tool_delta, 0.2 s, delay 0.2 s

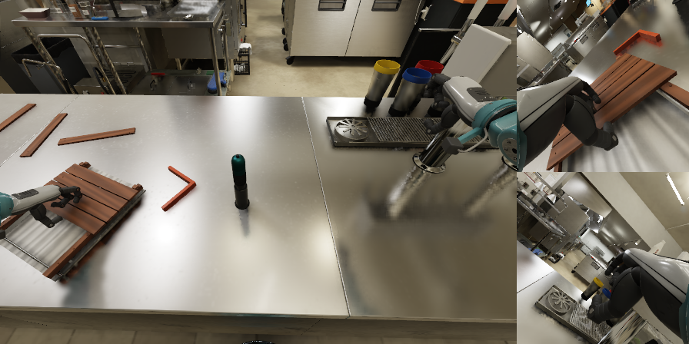R 379 276 439, 0 77 64, 0 -64 77, 30, tips 16 16 107, 16 78 108, 6 44 74. L -553 556 344, 9 99 12, -40 15 -90, 28, tips 16 -17 107, 16 -77 107, 6 -43 74. Base. Head 0 48. Camera 592, 0 74 67, 100 0 0

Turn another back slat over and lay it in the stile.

R500500500t500500500i500500500m500500499 L501505498500500500502t500501500i500499500m500500500 B500500500
